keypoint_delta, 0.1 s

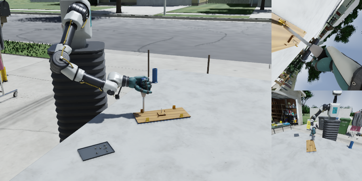R 81 525 1392, 75 11 -65, 64 11 76, 0, tips 36 63 103, 20 36 69, 6 35 69, -9 32 64, -22 31 61. Base. Camera 692, 0 35 94, 100 1 0

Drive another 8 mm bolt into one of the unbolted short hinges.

R502501499499501500499501500t499502499i501509486m500511492r499512491l502509485 B500500500
